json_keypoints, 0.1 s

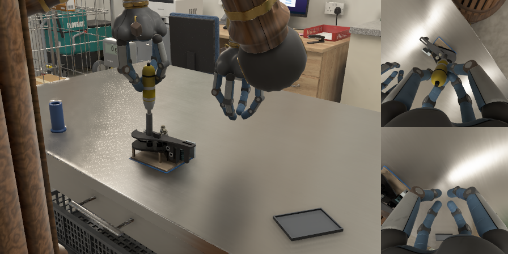R 665 -345 107, -1 0 -100, -34 -94 0, 28, tips 0 -24 179, 23 0 179, 0 23 179, -24 0 179. L 539 -122 213, -1 -9 -100, -85 52 -4, 3, tips 0 20 178, 10 -22 170, -10 -2 167, -10 11 173. Base. Camera -404 -375 488, 92 14 -37, 15 -99 1
{"right": {"points": [665.4, -344.7, 227.5, 672.5, -322.3, 107.4, 656.5, -367.2, 107.6], "thumb": [0.0, -23.7, 179.2], "index": [23.1, -0.3, 178.8], "middle": [0.1, 23.5, 178.5], "ring": [-23.9, -0.2, 178.6]}, "left": {"points": [540.1, -110.6, 332.1, 529.7, -115.7, 212.1, 549.0, -127.4, 213.1], "thumb": [0.0, 19.9, 178.0], "index": [10.0, -22.0, 170.0], "middle": [-9.8, -2.2, 167.2], "ring": [-9.7, 10.9, 173.4]}, "base": [0.0, 0.0, 0.000]}

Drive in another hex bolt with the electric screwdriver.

{"right": {"points": [665.6, -344.7, 227.4, 672.6, -322.5, 107.3, 656.7, -367.1, 107.4], "thumb": [0.0, -24.0, 178.9], "index": [23.8, -0.2, 178.7], "middle": [0.1, 23.4, 178.7], "ring": [-24.1, -0.1, 178.4]}, "left": {"points": [539.2, -110.8, 333.7, 530.4, -117.3, 213.8, 547.4, -127.7, 214.8], "thumb": [0.0, -3.0, 163.8], "index": [-9.0, -2.0, 159.0], "middle": [0.2, 8.6, 160.1], "ring": [13.2, -0.2, 157.2]}}
